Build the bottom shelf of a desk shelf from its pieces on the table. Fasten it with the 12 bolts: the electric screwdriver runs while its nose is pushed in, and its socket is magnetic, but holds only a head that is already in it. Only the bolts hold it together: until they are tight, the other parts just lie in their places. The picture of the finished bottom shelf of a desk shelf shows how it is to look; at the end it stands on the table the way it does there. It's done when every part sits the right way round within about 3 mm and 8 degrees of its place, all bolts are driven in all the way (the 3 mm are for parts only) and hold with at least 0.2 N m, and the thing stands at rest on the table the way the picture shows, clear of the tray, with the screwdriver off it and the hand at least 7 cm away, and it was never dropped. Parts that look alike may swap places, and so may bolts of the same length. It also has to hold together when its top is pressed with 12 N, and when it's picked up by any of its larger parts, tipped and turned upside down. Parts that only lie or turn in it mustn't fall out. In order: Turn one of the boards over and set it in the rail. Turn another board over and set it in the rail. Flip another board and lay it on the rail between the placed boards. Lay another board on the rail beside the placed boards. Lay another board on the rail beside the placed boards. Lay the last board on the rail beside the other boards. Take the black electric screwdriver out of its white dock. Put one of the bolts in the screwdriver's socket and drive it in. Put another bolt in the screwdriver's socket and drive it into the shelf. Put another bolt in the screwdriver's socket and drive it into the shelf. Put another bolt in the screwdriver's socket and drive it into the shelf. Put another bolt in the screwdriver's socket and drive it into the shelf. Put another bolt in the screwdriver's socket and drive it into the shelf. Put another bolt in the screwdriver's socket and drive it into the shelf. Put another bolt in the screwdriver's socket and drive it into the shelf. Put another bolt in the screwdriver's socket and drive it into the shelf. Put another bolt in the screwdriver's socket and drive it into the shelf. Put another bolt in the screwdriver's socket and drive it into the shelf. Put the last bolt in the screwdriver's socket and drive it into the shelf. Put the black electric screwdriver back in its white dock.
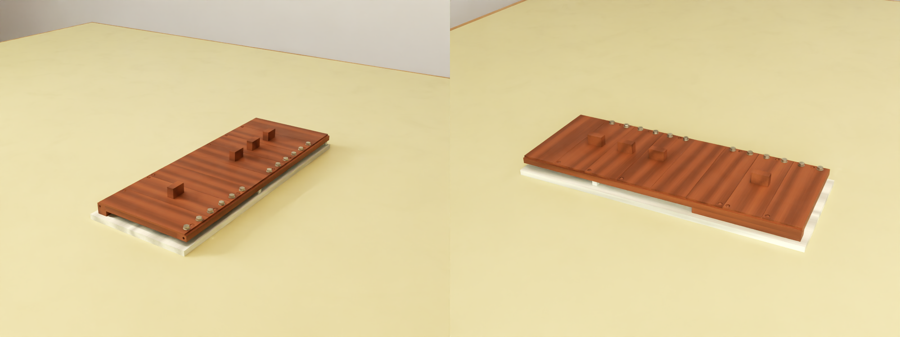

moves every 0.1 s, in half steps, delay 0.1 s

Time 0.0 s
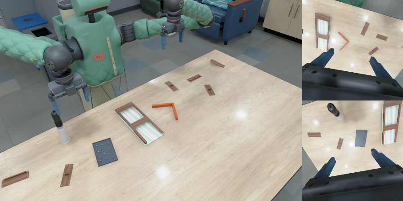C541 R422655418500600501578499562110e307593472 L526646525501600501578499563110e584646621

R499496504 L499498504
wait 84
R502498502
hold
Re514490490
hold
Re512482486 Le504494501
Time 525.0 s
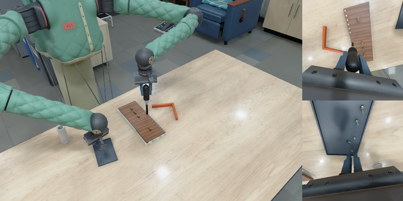C541 R427733435475593527426499433008e336611409 L491695485499600499401499485032e558634592

R500504502 L500506502
R500504502498500500500 L500508502
R498504502
R498502502
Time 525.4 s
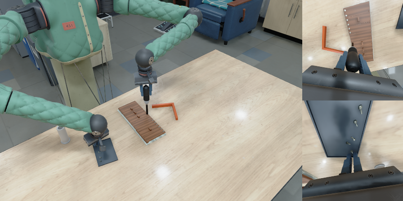C541 R427735435475593527425499434008e336612409 L491696485499600499401499485032e558634592

R500502502
R500502502 L500506502
hold
hold
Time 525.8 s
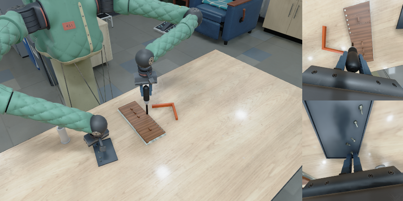C541 R427736435475593527425499434008e336612409 L491697484499600499401499485032e558634592

R500500502500500500493
hold
hold
hold
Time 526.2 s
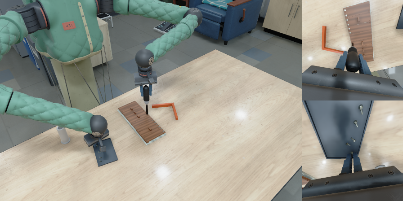C541 R427736435475593527425499434002e336612409 L491697485499600499401499485032e558634592

hold
hold
hold
L500504502
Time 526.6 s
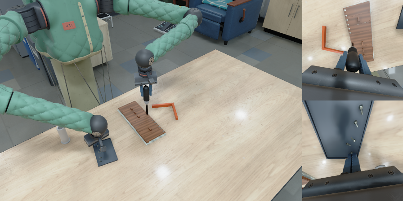C541 R427736435475593527425499434002e336612409 L491697484499600499401499485032e558634592

hold
hold
L500504502
hold
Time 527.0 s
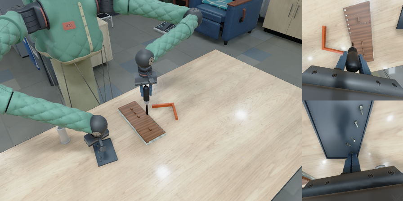C541 R427736435475593527425499434002e336612409 L491697485499600499401499485032e558634592

L500506502
hold
hold
hold
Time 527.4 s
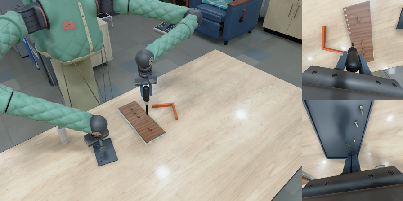C541 R427736435475593527425499434002e336612409 L491697485499600499401499485032e558634592

hold
hold
hold
hold
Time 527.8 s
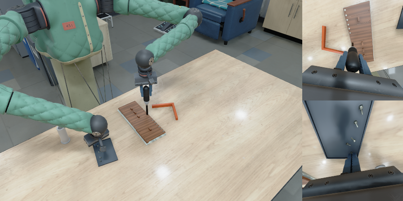C541 R427736435475593527425499434002e336612409 L491697485499600499401499485032e558634592

L500506502
hold
hold
hold
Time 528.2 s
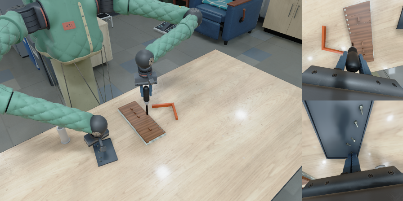C541 R427736435475593527425499434002e336612409 L491697484499600499401499485032e558635592

hold
hold
hold
hold
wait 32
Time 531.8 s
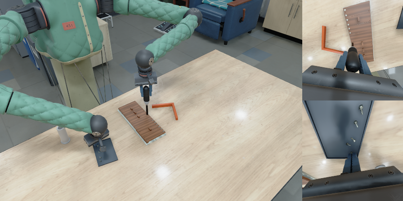C541 R427736435475593527425499434002e336612409 L491697484499600499401499485032e558635592

hold
hold
hold
hold
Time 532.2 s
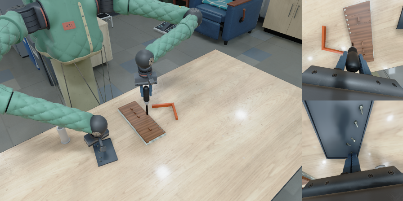C541 R427736435475593527425499434002e336612409 L491697484499600499401499485032e558635592

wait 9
R500492502 L500502502
R501478504 L500496502
R509462509499496494500 L502492498504500503500
R525458522497486481500 L510494487509500507500
R540462532496476471500 L516500478517500511500
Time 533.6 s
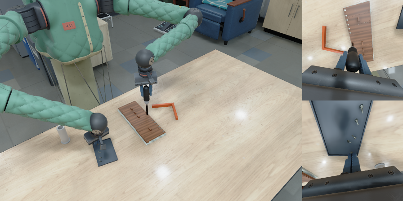C541 R427733435476593527425500434002e335610409 L491697484499600499401499485032e558634592

R551470538492468460500e500494500 L521502471522500514500
R553478538489464456500 L523502467524500516500
R554484541487462455500 L523504467522500516500
R556488543484462457500 L521506469524500518500
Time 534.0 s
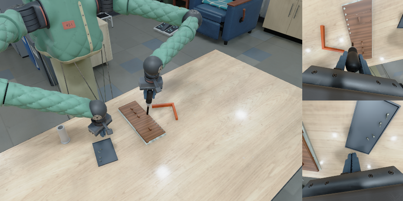C541 R436726442494598519440512421002e333607409 L495697479489598515402491484032e556634584

R558488541482462459500 L519508470522500516500
R558488541478464458500e520512499 L516510474520500513500
R557488539476464460500 L514510478518500513500e479518450
R557488539475466464500e528520500 L511506483515500510500
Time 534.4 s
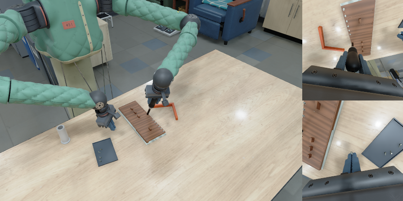C541 R450723451523597508473514405002e333609408 L500699472476591535403481482032e552636573

R547494536480474473500 L507496493507500505500
R542486531485482481500 L503480496
R529494525492490489500 L502478502
R519494519e528508502 L502478502
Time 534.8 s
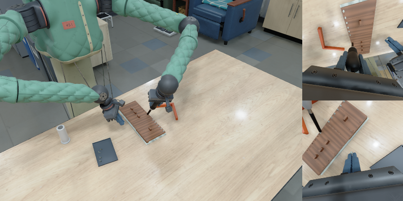C541 R461721458542591500495502400002e338613409 L502699469472587540404478480032e550637569

L500484500
L500492500
R500502502
hold
